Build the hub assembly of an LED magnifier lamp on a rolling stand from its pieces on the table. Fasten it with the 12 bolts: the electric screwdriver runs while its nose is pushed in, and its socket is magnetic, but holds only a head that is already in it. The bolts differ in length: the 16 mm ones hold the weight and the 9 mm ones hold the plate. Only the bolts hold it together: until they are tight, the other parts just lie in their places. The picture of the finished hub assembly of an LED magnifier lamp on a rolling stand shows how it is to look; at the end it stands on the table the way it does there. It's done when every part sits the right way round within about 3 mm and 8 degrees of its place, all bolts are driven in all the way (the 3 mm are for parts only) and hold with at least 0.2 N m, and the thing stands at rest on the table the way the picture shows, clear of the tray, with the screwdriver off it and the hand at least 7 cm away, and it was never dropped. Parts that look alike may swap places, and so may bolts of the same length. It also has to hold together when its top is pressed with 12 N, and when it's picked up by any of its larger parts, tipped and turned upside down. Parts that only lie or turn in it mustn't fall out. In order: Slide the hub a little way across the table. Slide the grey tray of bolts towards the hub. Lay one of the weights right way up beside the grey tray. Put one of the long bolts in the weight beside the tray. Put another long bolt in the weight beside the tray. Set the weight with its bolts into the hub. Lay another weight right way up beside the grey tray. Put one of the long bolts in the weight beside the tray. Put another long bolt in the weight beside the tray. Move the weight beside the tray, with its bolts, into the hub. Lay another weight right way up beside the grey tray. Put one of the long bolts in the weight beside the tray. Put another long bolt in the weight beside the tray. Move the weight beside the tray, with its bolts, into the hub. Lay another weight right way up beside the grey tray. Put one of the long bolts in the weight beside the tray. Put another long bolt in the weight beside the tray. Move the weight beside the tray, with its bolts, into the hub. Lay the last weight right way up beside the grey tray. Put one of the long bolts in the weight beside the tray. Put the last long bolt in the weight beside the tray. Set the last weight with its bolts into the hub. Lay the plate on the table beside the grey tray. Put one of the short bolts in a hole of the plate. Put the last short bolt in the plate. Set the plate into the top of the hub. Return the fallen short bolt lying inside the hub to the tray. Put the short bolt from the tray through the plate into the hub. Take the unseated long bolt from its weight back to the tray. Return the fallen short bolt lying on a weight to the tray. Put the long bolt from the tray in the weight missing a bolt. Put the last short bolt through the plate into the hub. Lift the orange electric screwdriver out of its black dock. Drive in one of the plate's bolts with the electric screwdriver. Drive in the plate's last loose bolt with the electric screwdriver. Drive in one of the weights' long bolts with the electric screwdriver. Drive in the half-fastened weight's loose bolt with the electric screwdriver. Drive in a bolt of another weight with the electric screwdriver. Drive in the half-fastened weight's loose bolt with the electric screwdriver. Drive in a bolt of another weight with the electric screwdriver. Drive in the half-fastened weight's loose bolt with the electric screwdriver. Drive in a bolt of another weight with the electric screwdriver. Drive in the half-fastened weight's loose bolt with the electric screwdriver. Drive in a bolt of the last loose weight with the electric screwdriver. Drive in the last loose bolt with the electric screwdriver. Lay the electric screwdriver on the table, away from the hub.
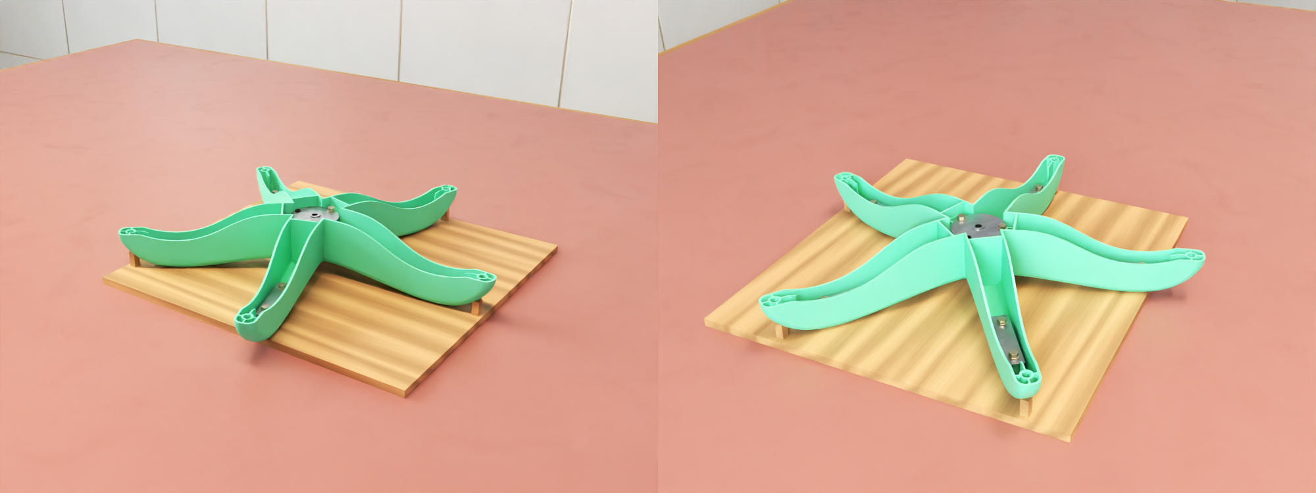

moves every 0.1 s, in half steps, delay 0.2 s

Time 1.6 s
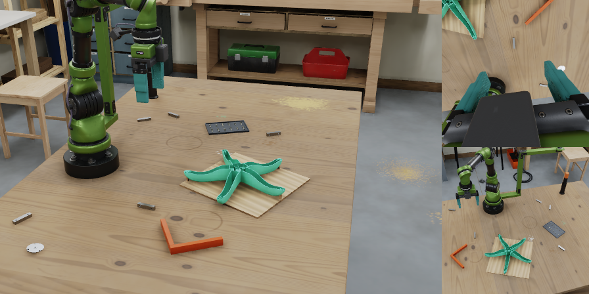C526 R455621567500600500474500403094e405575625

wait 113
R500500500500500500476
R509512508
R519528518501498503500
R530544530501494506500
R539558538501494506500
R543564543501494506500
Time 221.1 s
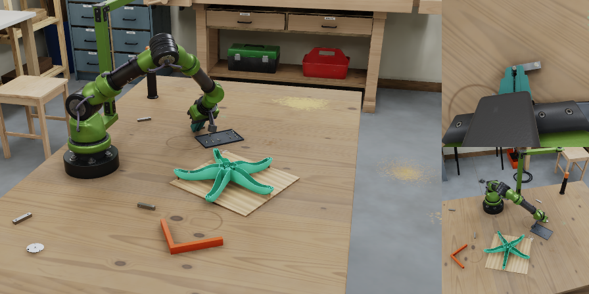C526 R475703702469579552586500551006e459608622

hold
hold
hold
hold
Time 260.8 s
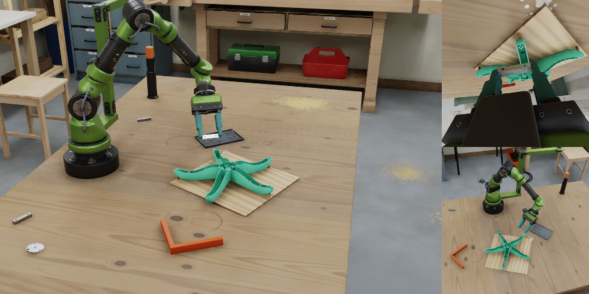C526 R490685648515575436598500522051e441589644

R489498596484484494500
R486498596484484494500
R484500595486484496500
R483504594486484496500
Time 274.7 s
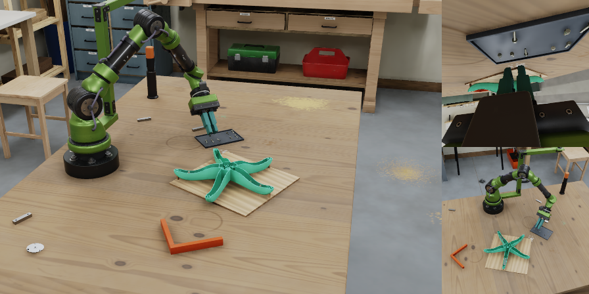C526 R492698676529571436591500541010e445601668

R500514500
R500512500
R500510500
R500508500
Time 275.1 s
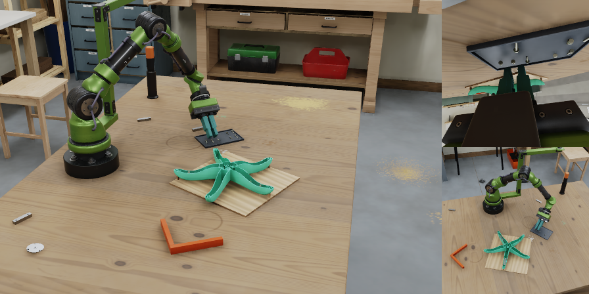C526 R492701676529571436591500541010e446602669

R500508500
R500508500
R500508500
hold
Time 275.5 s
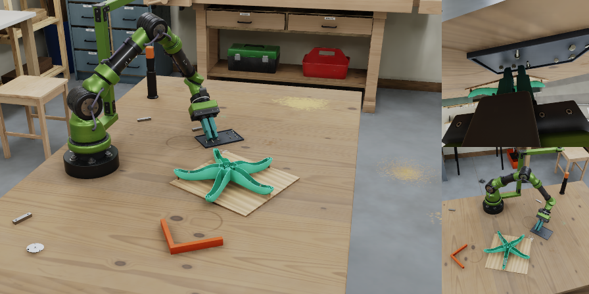C526 R492702676529571436591500541010e446603670

R500502500499500502490
hold
R500502500500500500500
hold
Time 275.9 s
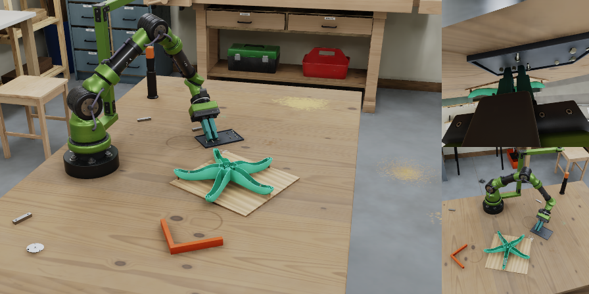C526 R492703676528571435591501541010e447604670

hold
hold
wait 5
Re474494528
hold
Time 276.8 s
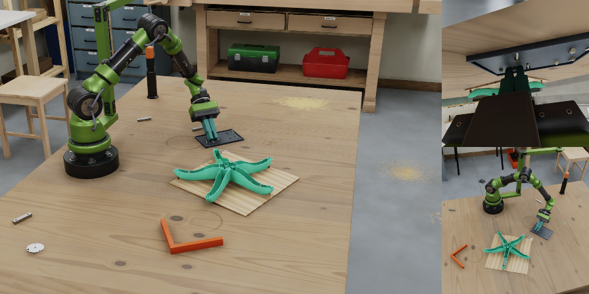C526 R492703676529571435591500541006e447604670

hold
hold
hold
R498490499
R498466499
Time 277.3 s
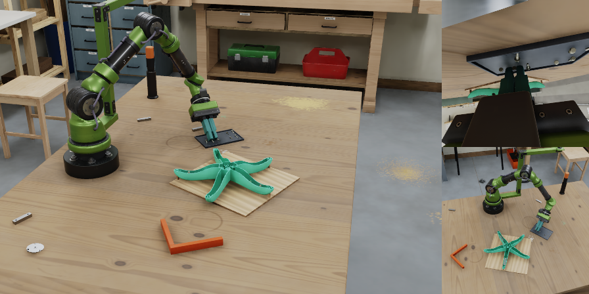C526 R492703676529571435591500541006e443603674

R498458506508500503500
R497470515521498509500
R497486519527498513500
R494498523532498514500
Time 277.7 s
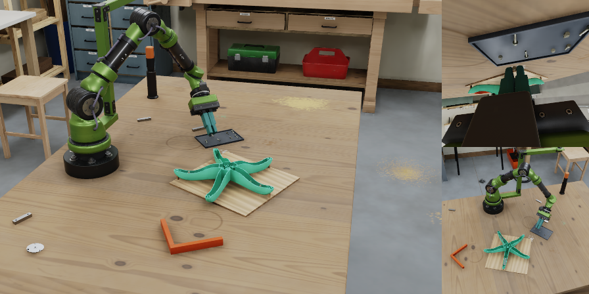C526 R492697677528574439591500541006e441599671

R495504526533498515500
R494506527533498515500
R492506526533496515500
R493506524532496517500
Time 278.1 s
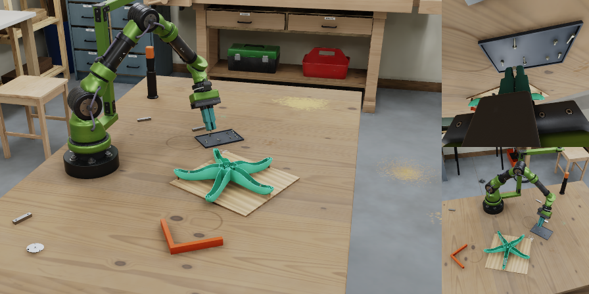C526 R491696682519589459590500543006e441594662

R493504524532498517500
R494502527533498515500
R492502526533498515500
R493502524532498517500
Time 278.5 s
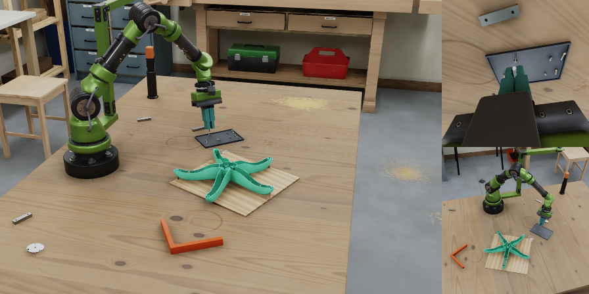C526 R489697689507599485589500545006e444592651

R493502524532498517500
R492502526532498517500
R492502526532498517500
R492500526532498517500
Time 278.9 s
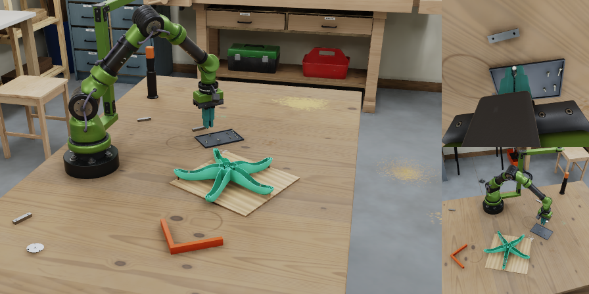C526 R487697694496600507589500546006e447593645

R492500526532496517500
R492498526532496517500
R493498524532498517500
R494498523532498517500
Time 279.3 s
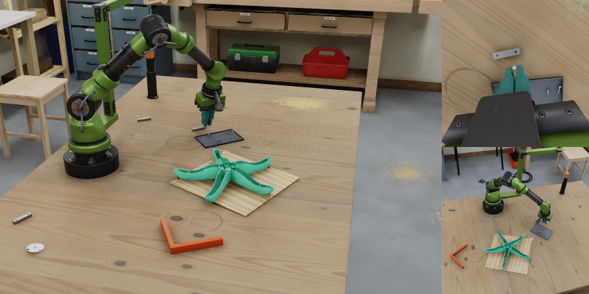C526 R486698700483594530587500548006e452598635

R494498520528498516500
R494498516521498512500
R497498512514500507500
hold
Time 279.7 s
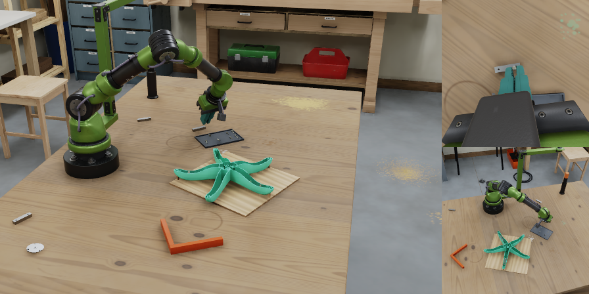C526 R484697704472582549587500550006e459607625

hold
hold
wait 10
R500504500
R500518500
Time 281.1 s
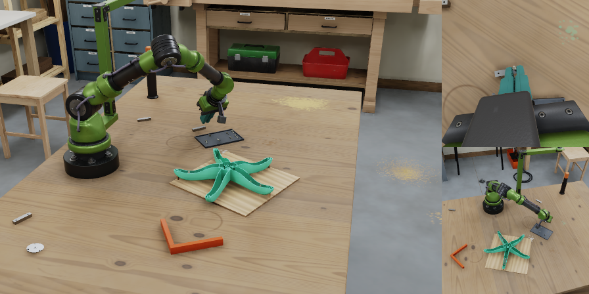C526 R484697705470579553587499550006e460609623

R500528500
R500522500
R500512500
R500508500
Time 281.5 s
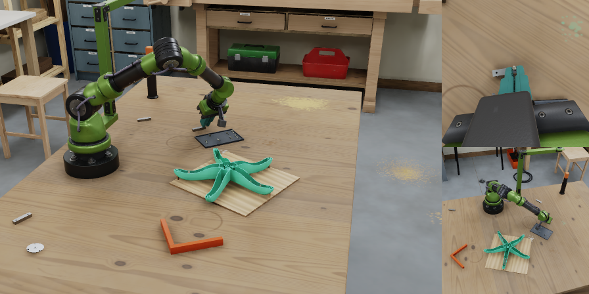C526 R484701705470579553587500550006e462611623

R500506500
R500504500
hold
hold
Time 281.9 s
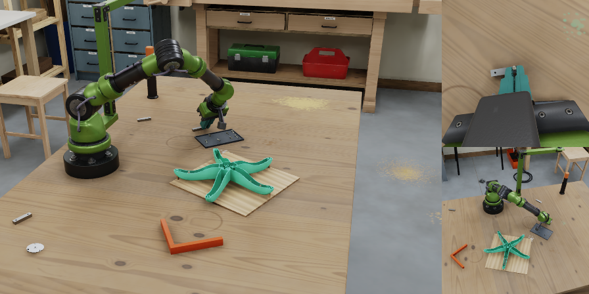C526 R484702705470580553587499550006e462613623

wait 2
R500502500
R500504500
R500504500
hold
R500500500500500500514
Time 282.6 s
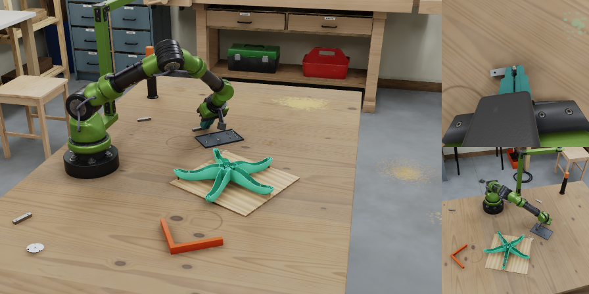C526 R484703705470579553587500550006e463613623

R500500500500500500507
hold
hold
hold
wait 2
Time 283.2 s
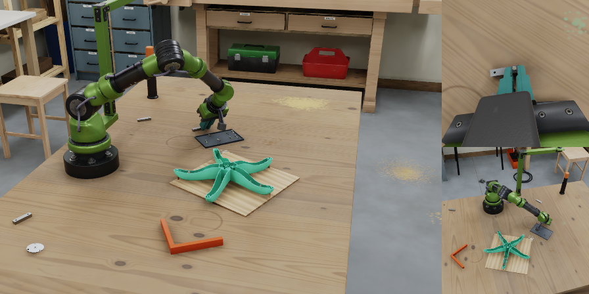C526 R484703705470580553587499550017e463613623

hold
hold
hold
hold
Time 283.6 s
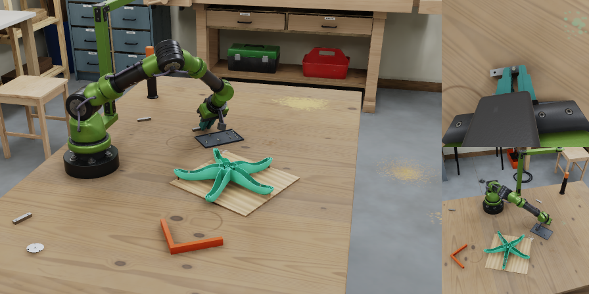C526 R484703705470579553587500550013e463613623

Re503508492
hold
hold
hold
hold
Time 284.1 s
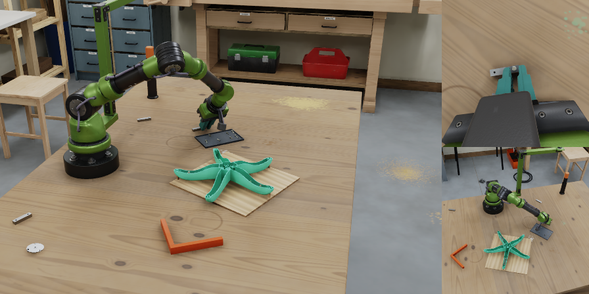C526 R484703705470579553587500550013e463614622

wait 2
R500498500
R500478500
R499458497498500499519
R502460489487502494500
R502474482476506489500
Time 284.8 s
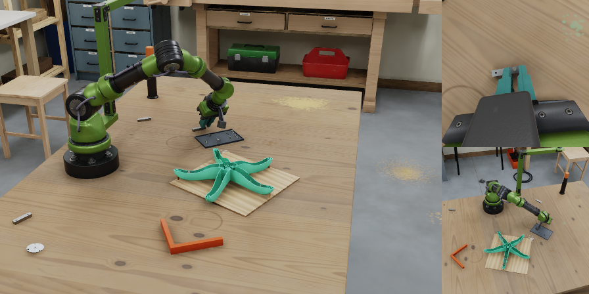C526 R484700705470580553587499550013e462613622

R503490478471508486500
R505500474470508484500
R505502474467508485500
R502502475467508485500
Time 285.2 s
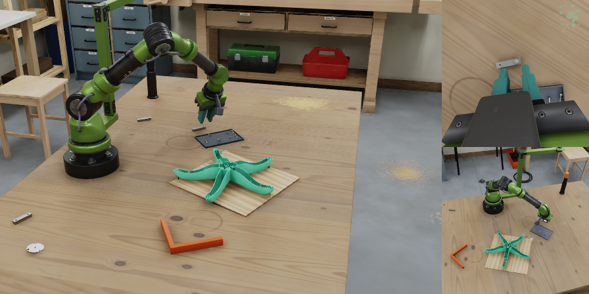C526 R485695701482591536589500545032e454600630

R503502473467508485500
R503502473467508485500
R503502473466508487500
R503500473466508487500
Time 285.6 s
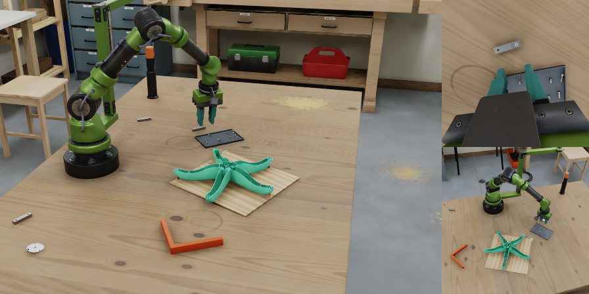C526 R486696695494599513592500539032e447593640

R503498473467508488500
R502498472466508489500
R503498473465508488500
R502498475465508488500
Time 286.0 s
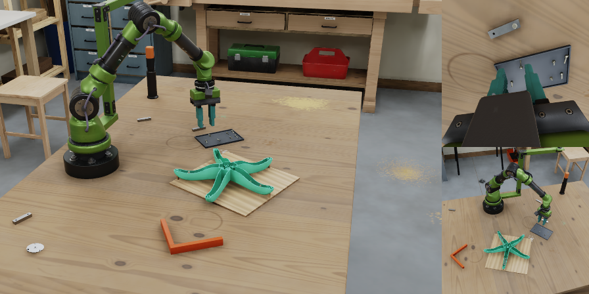C526 R486696689503600491594501534032e443591647

R501498474466508489500
R502496472466508489500
R501496474465508491500
R501496474465508491500
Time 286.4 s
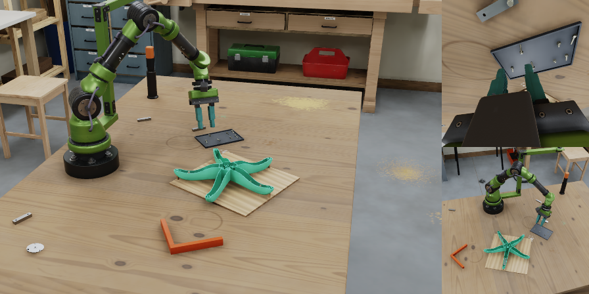C526 R487695683510592462596501527032e441593659

R501496474465508491500
R499494476467508492500
R499494480473506494500
R500496486479504496500
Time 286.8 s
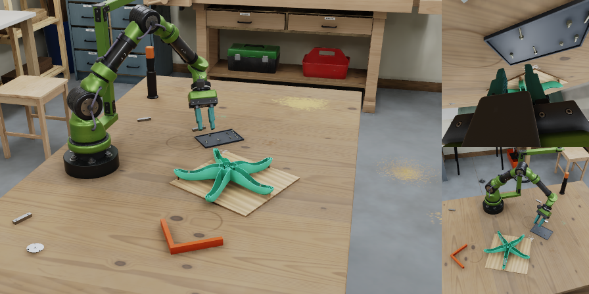C526 R487694678513580441598500522032e442596665

R500498493487502498500
hold
hold
hold
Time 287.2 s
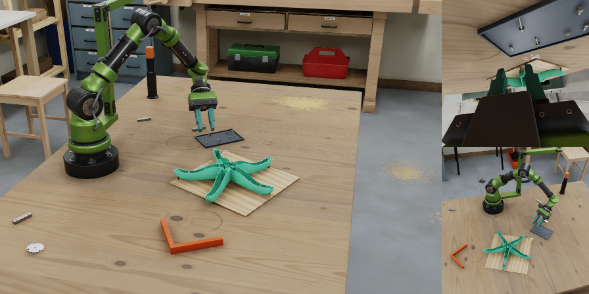C526 R487693675513571431598501519032e442600671

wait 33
R500504500500500500478
R500510500500496500500
R500516500
R500518500
R498518499
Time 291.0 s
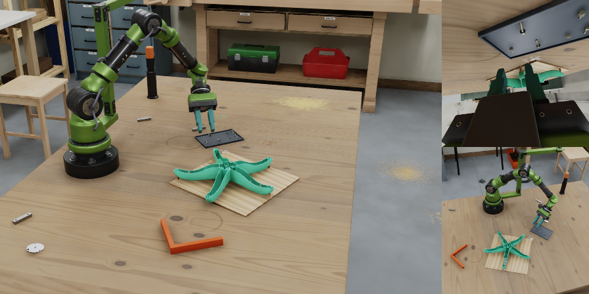C526 R487695675514571431598501521027e442600671

R500516500
R500514500
R500514500
R500512500
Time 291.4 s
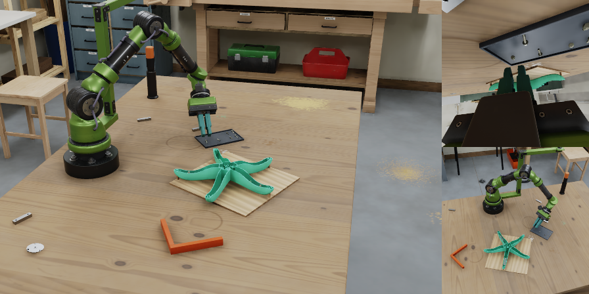C526 R487699675514571431598501521010e444603673

R500510500
R500510500
R500510500
R500508500
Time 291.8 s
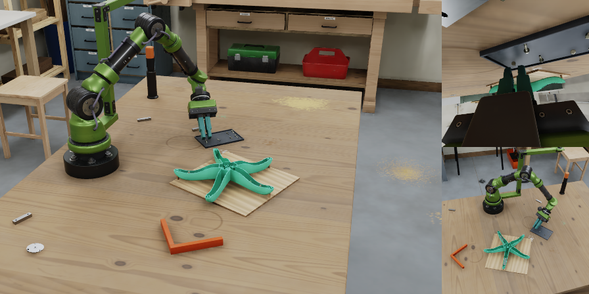C526 R487701675514571431598501521010e445604673

R500506500
R500506500
hold
R500502500500500500490
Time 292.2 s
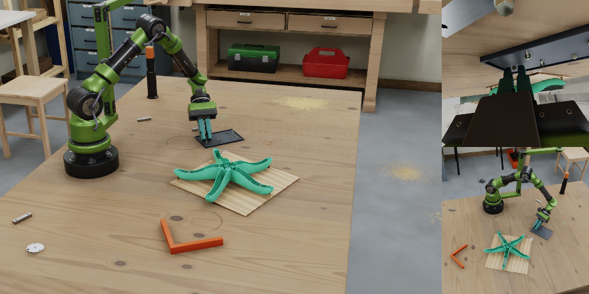C526 R487703675514571431598501521010e445605674

hold
hold
hold
hold
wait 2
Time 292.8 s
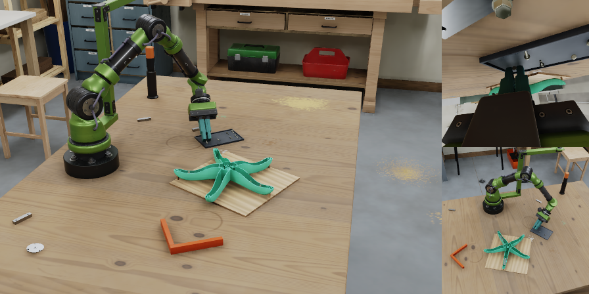C526 R487703675514571431598500521006e445605674

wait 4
Re482498519
hold
R498500499
R498482499
R499460502503500499500
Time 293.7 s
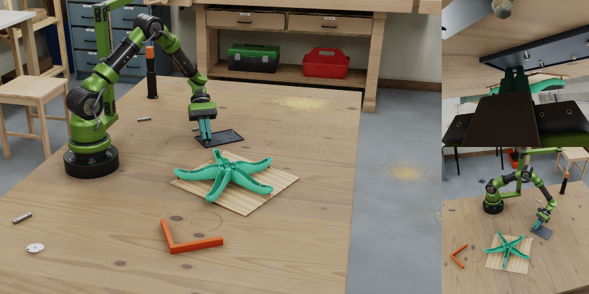C526 R487703675514571431598500521006e443604676

R497460508512498503500
R496476514524494507500
R495490518530492508500
R493500522533492508500
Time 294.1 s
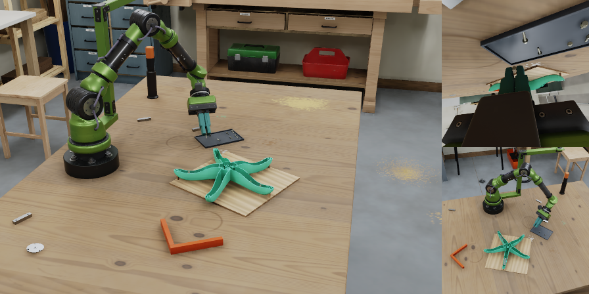C526 R486697676514574434598501522006e440600673

R492506523535494509500
R493506524537494510500
R494504523534492511500
R492504523534492511500
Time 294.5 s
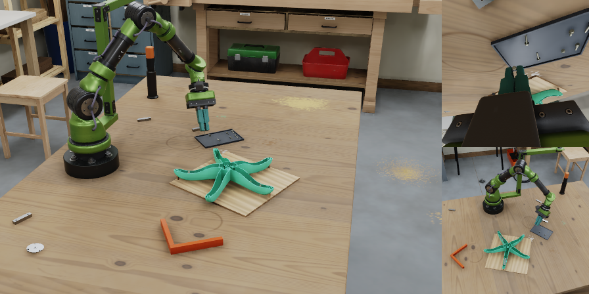C526 R485696680512588455596501527006e439593663

R492504523535492512500
R492504523535492512500
R492504523533492512500
R490502522533492512500
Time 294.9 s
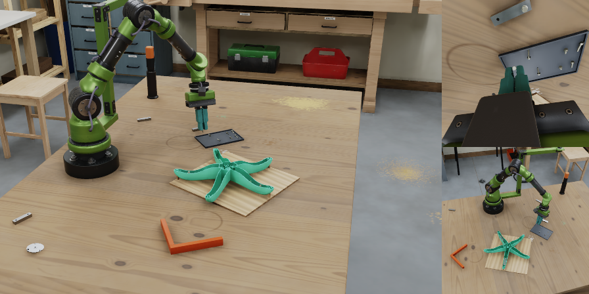C526 R483697686505599484594501534006e439589652

R490502522534492513500
R490502522534494513500
R490500522533494515500
R490498522533492515500
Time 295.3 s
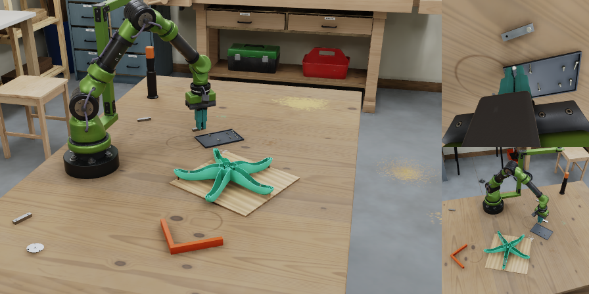C526 R481698691496599509592500540006e442590642

R490500522533492515500
R490500522532492517500
R490498522532492517500
R490496522530494516500
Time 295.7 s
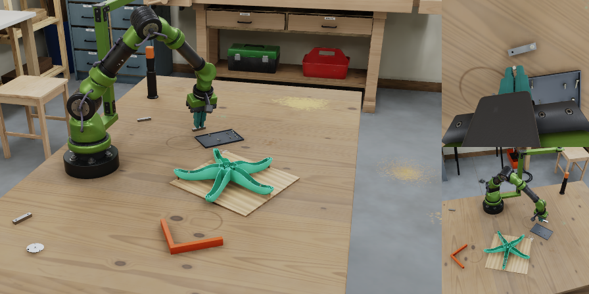C526 R479698696483593533589500545006e449595631

R491496518527494513500
R494498513521494509500
R497498508511498505500
hold
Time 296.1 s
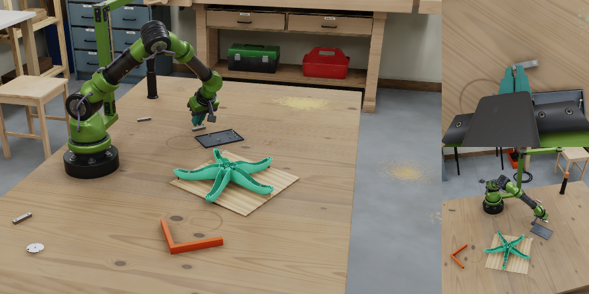C526 R477697700473583549587500549006e454601624

hold
hold
Re505510489
hold
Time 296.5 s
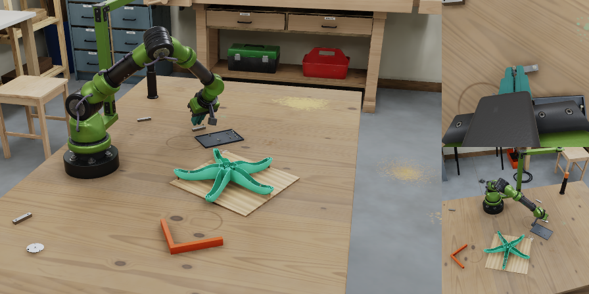C526 R476697701470580553587499550006e455603621

R500500500502500501500
hold
hold
hold
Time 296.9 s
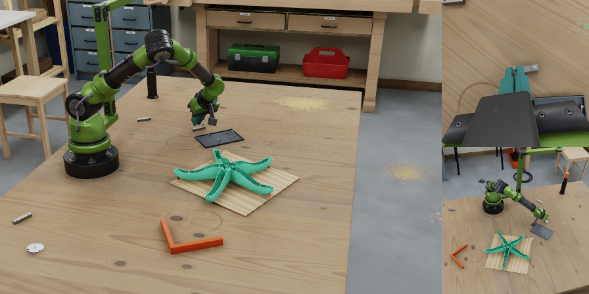C526 R476697701470579553587500550006e456605620

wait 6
R500504500
R500516500
R500526500
R501522498
R500516500
